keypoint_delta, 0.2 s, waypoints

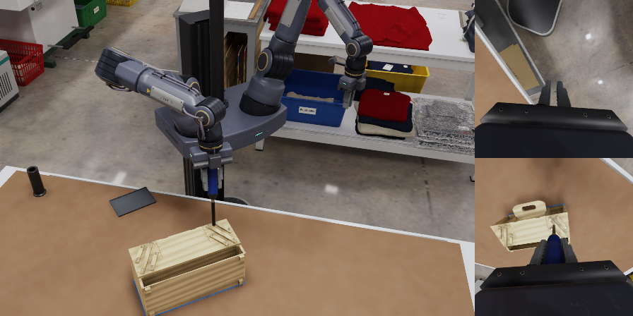R -56 873 990, 2 99 -15, 95 3 32, 30. L 417 873 1445, -1 100 0, 67 1 74, 11. Base. Camera 1186, 1 62 79, 100 -2 0

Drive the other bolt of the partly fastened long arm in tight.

R483504523529498499473497481 L500500500
